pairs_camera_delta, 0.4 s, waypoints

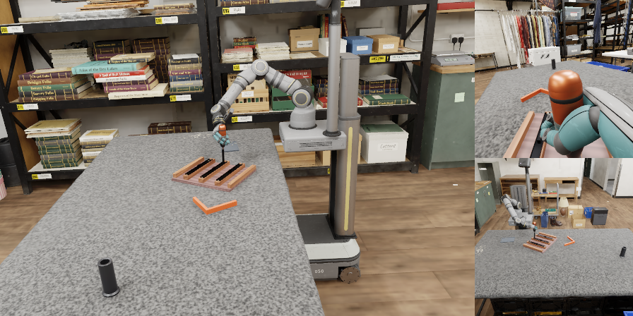R -50 -70 1847, 58 75 -32, -67 22 -70, 0, tips 13 30 102, 17 37 103, 4 37 101. Base. Camera 743, -6 -93 -36

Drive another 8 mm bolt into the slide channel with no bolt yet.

position x=-1 y=+0 z=+0 rotation rx=+0.0 ry=-0.2 rz=+0.3 thumb thumb_x=+1 thumb_y=+21 thumb_z=-9 index index_x=-1 index_y=-13 index_z=-8 middle middle_x=-1 middle_y=+0 middle_z=+0
